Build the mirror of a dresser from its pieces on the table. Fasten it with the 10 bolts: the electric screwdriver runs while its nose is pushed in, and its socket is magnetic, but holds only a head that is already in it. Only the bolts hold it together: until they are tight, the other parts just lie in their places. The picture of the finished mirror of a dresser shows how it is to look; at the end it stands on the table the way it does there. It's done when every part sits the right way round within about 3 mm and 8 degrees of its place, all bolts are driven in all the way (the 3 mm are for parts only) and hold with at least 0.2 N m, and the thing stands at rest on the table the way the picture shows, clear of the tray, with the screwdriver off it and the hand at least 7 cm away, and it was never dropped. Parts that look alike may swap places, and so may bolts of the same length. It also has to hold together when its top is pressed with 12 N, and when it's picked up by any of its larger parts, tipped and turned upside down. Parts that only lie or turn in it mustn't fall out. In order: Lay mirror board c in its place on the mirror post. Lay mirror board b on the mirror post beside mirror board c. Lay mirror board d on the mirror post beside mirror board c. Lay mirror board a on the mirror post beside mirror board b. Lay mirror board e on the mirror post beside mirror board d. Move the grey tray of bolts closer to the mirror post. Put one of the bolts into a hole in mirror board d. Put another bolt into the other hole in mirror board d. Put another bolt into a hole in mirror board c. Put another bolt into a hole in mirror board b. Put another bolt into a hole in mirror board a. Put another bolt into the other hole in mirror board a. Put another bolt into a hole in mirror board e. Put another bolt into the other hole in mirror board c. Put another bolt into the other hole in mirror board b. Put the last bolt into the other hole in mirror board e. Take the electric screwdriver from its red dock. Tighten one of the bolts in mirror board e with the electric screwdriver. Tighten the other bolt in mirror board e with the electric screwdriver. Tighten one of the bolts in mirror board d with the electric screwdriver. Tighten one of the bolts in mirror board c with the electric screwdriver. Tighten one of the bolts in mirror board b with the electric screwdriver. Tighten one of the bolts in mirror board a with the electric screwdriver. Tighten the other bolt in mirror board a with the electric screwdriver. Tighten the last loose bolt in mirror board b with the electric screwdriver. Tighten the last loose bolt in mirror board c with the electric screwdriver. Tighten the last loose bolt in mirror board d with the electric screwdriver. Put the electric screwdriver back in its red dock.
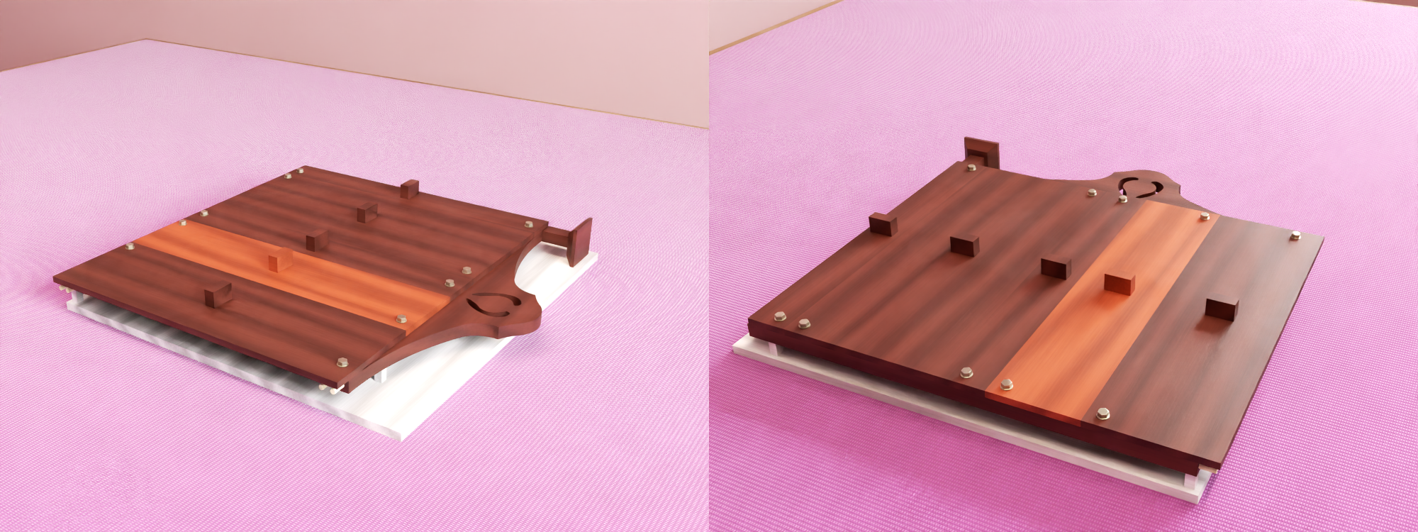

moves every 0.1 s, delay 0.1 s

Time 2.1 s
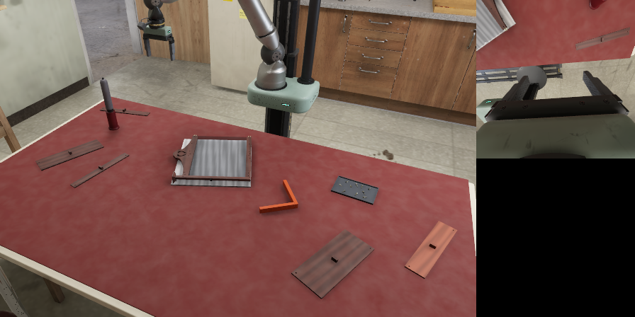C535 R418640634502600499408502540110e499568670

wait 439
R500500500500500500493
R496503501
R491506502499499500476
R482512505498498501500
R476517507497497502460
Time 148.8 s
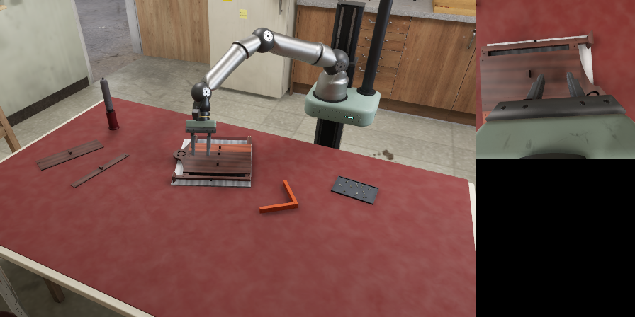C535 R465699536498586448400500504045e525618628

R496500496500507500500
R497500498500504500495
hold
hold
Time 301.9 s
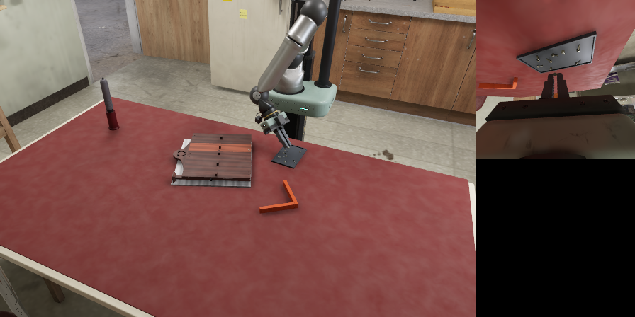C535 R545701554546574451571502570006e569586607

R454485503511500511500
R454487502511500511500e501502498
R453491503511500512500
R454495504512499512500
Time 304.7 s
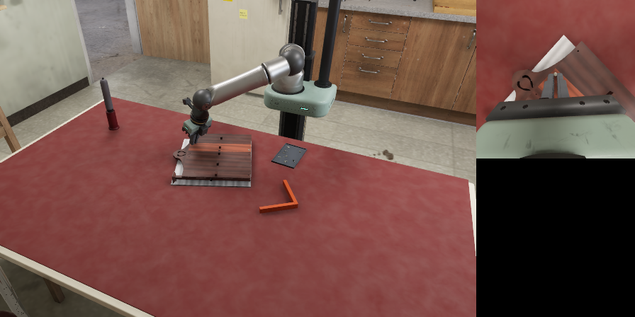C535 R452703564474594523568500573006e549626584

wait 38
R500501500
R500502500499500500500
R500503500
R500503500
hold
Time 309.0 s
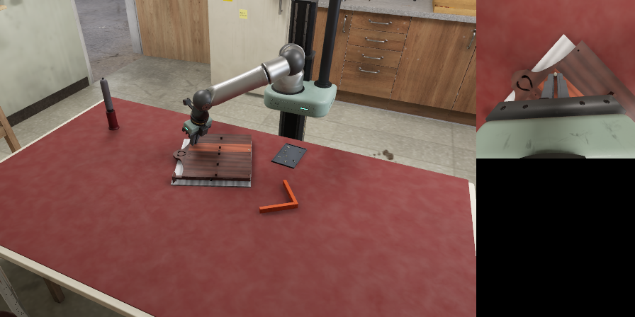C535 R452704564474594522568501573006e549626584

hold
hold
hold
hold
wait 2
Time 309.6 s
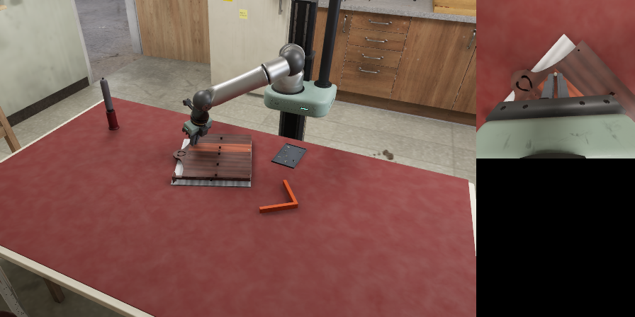C535 R452705564474594523568501573006e549626584

hold
hold
hold
hold
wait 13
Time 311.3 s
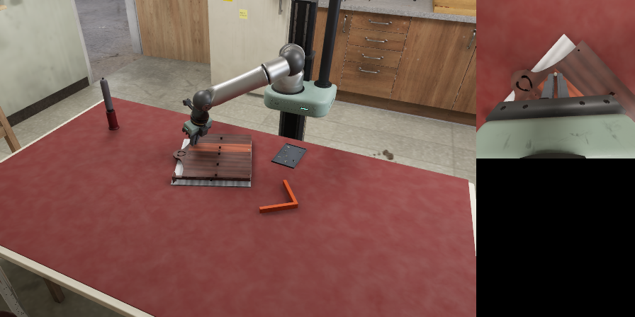C535 R452705564474594522568501573006e549626584

hold
hold
hold
hold
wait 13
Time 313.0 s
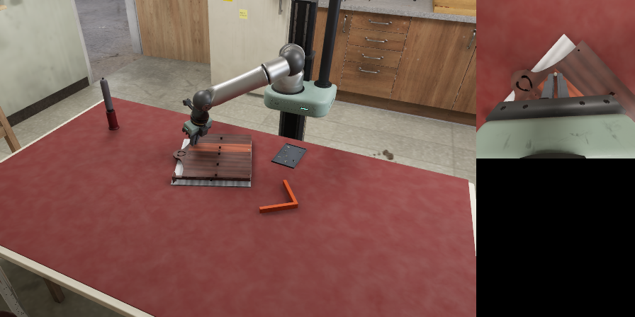C535 R452705564474594522568501573006e549626584

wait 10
R500500500500500500514
R500500500500500500505
hold
hold
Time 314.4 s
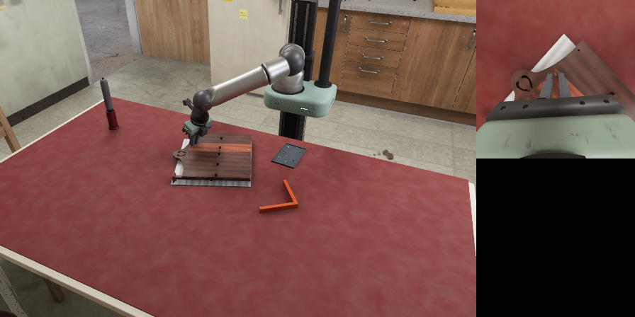C535 R452705564474594522568501573011e549626584

R500499500
R500496500
R503492500500500499500
R508488499498501498500
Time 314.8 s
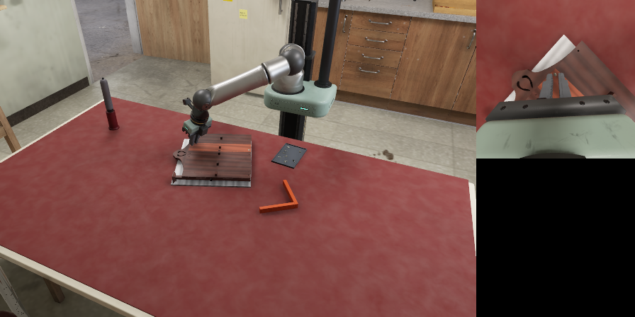C535 R452703564474594523568501573011e549625585

R515486497496502496500
R525485494494503493500
R534486492491503491504
R540487491489504489500e516472511
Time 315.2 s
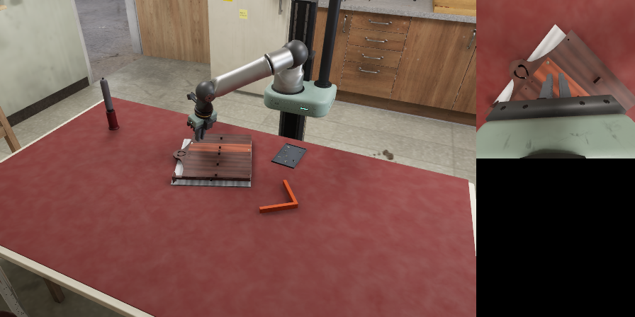C535 R460697562482597516570501571011e552618587

R544489490488505488497
R545491490488505489500
R545493492488504489500
R545497492488504489500e514476515
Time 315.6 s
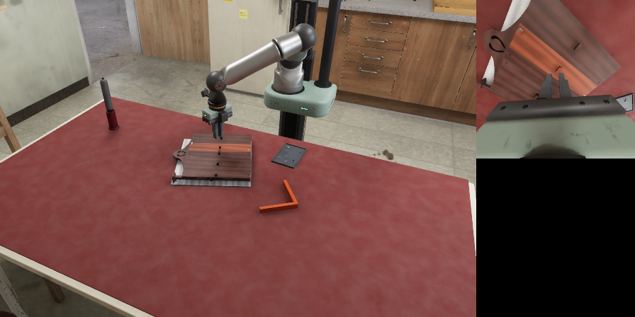C535 R480692558499600498575502566012e559605592

R544500492487505489500
R545502493487505489500
R544502493487505489504e509480516
R544502492486504490500
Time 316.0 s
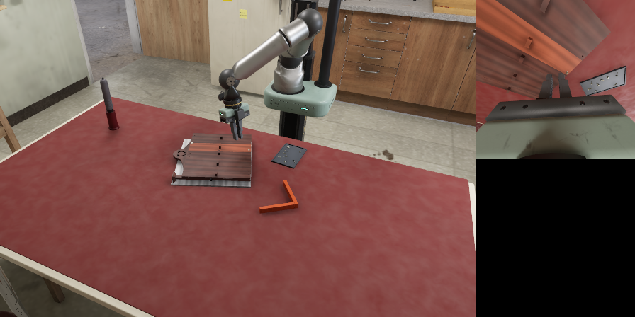C535 R500693554515596477580502559014e565594600

R543502492486504491500
R542503492486505490500e505486514
R542505491486505490500
R542507491486504491500
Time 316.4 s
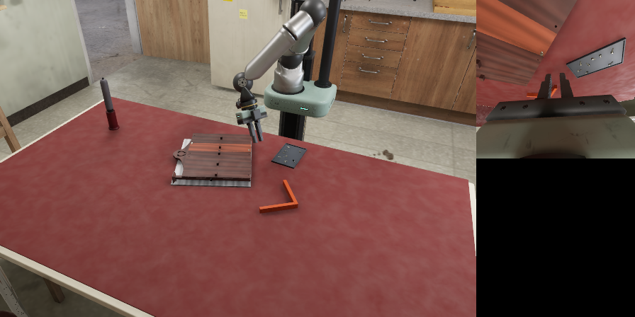C535 R519694550525586455585502553016e568586607

R543510492487504492503e506498502
R543513491487504492500
R542515491486504492495
R538516493487504493500e511516487
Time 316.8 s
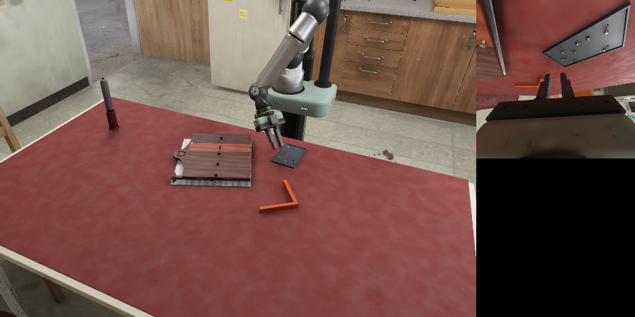C535 R539699546532571437588502547016e571585608

R532516495489504495500
R523516496491503496500
R513513498494502497500
R507509499
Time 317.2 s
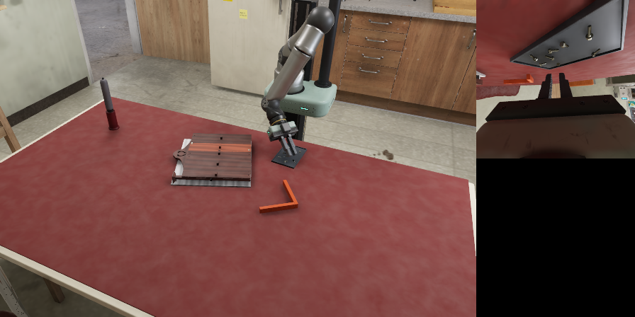C535 R551706544533558425591503542014e575592602

R503505500499500499500
hold
hold
R500500500
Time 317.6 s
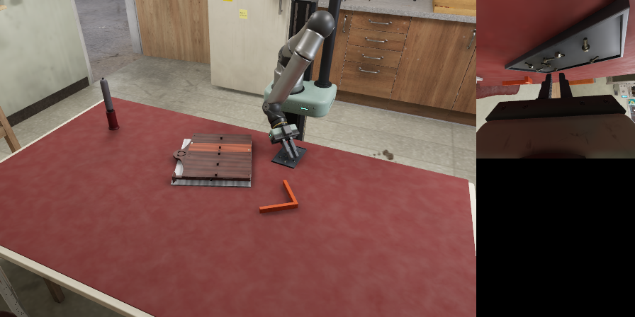C535 R552708544533556424591502541014e575595600

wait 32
R501501500
R501503500500501500500
R501504500
R501505501
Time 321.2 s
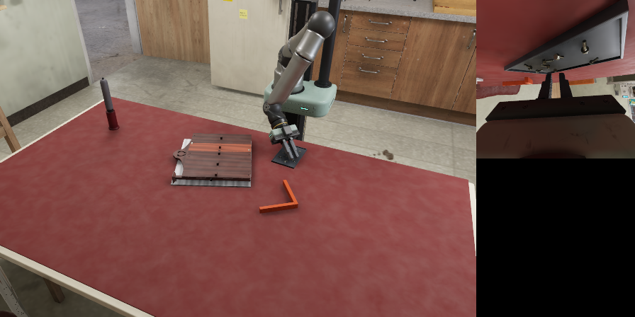C535 R552708544533556424591502541014e576596599

R501505501
R500504501
R500502500
hold
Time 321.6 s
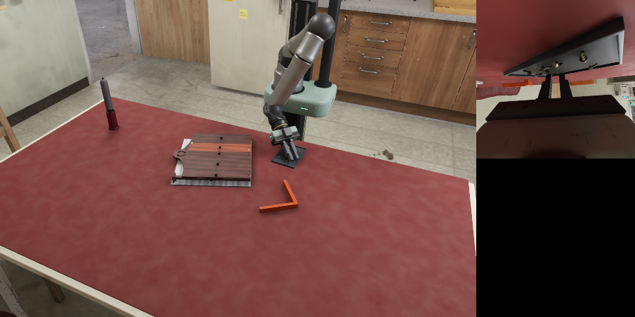C535 R553710544532556424591502540014e576597598

hold
R500500500
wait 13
R500500500500500501486
hold
hold
hold
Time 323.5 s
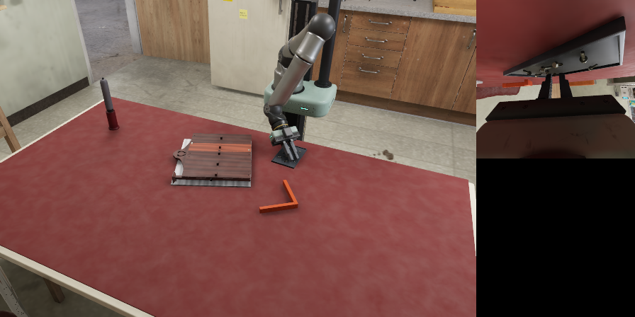C535 R553710544532556424591503541014e576597598

hold
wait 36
R500499500
R499497500502501500500
R498494500504500501500
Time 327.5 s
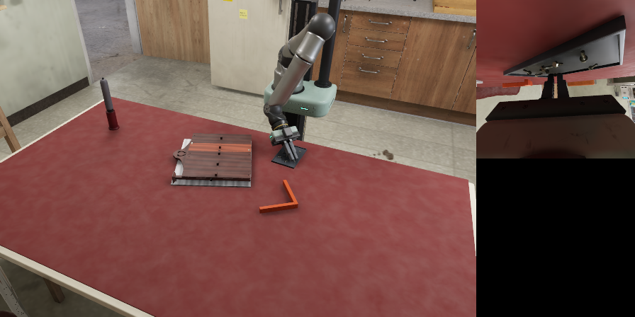C535 R553710544532557424591503540006e576597598

R494489499506499503500
R487485499509498504500
R477482500512497505500e494479518
R468481501513496506500
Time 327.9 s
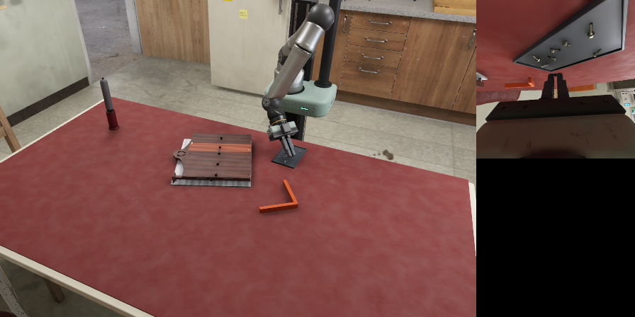C535 R548705544531567432590502543006e575590604

R461481502513495507500
R455483503514495508500e489493504
R454486503514495508500
R455489502514494508500
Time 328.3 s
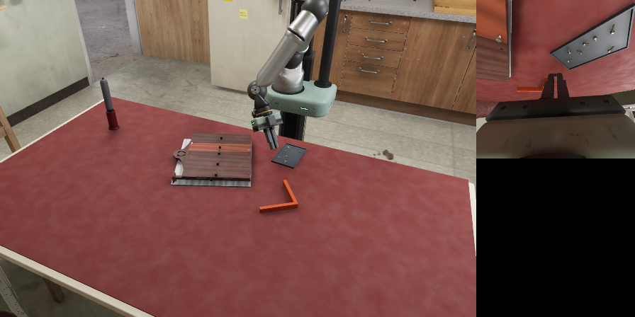C535 R530697545527582450587502550006e570584609

R454492502514494508500e494515486
R454495502514494509500
R453496501514494510500
R453496501513494510500
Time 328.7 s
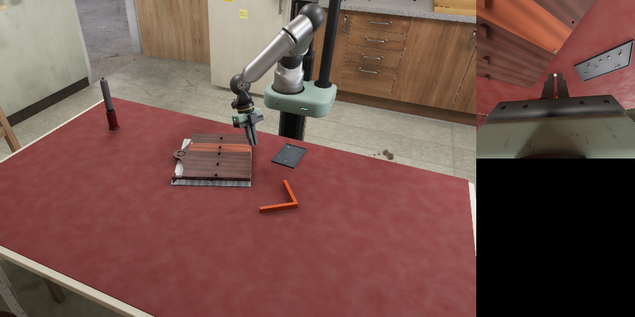C535 R510694546519594471582501558006e567590603

R454497502513494510500e488524481
R455496503513494510500
R455496502513494510500
R453498501512494511500
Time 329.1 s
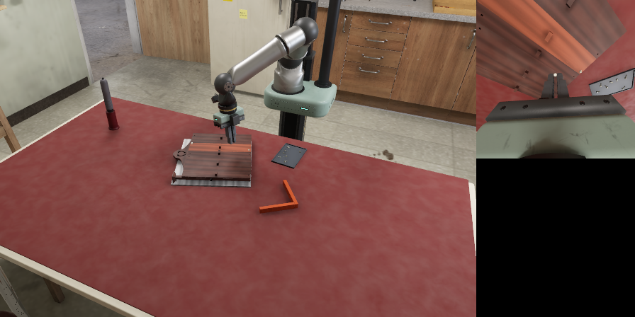C535 R489692547506600493576500565006e561600595

R453502500512494511500e482531484
R454506501512494511500
R454510501511493512500
R455512501510494512500
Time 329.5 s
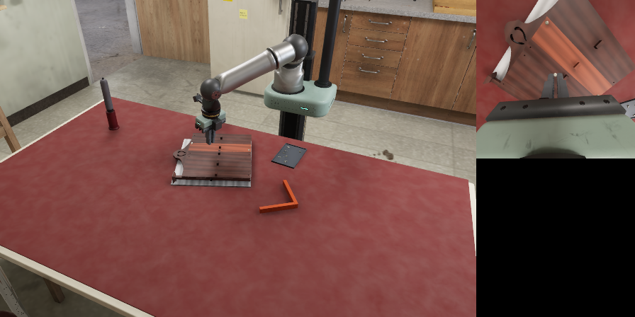C535 R468693548490599512569499572006e551613589

R461513500509495510500
R470515500506496508500
R481515501504497505500
R490513501502498503500
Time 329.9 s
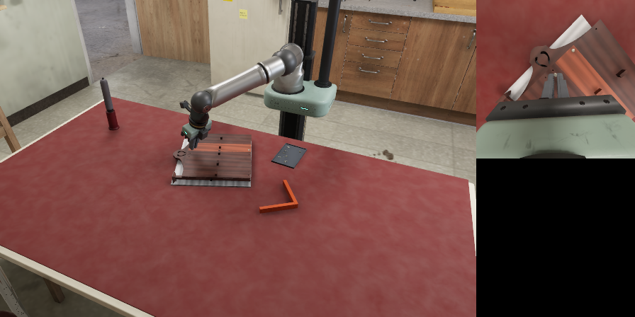C535 R452699548475594523564498577006e542626585

R496510500
R500506500
hold
hold
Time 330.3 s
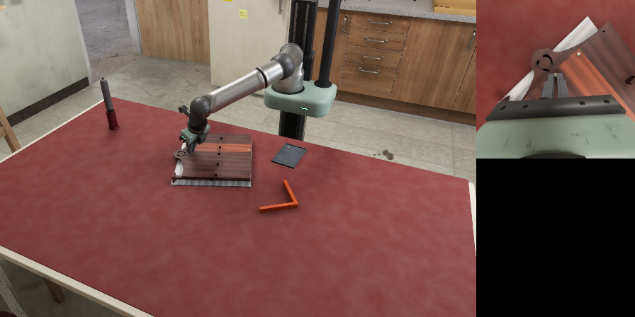C535 R450703549473594523563499578006e541630585

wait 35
R500501500
R501502500
R501502500
R501502500500500499500
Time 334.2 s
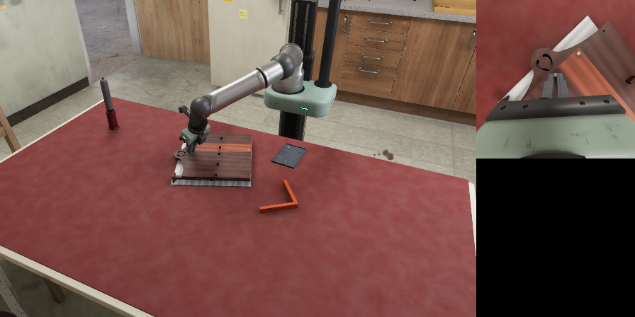C535 R451703549474594523563499578006e541630585

R501503500
R500503500
R500502500
R500501500
